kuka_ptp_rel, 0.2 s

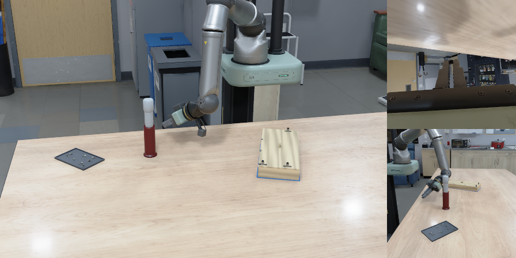R joints 36 62 3 101 -69 64 -18, 312 -402 51, -62 -57 -55, 68 -73 -1, 6. Torso joints 571. Base. Camera 2039 -635 771, -90 18 -39, 19 98 0

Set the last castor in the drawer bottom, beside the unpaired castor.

PTP_REL {A1 -0.25, A2 -4.44, A3 1.20, A4 7.22, A5 -4.91, A6 -5.93, A7 1.93}
GRIP(0.0)
SET_torso({t1 -1.2})
